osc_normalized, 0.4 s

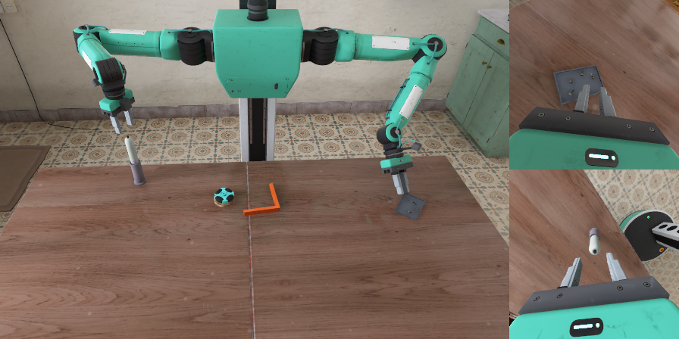R 370 -470 267, -1 0 -100, -90 43 0, 48. L 486 524 66, 66 23 -72, 47 -87 16, 19. Base. Camera 1443 -4 989, -76 -1 -65, 0 100 0

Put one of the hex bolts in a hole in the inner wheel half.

[0.001, 0.002, 0.001, 0.000, 0.000, 0.000, 0.12, 0.019, 0.278, -0.179, 0.279, -0.115, -0.192, 0.65, 0.000, 0.000, 0.000]
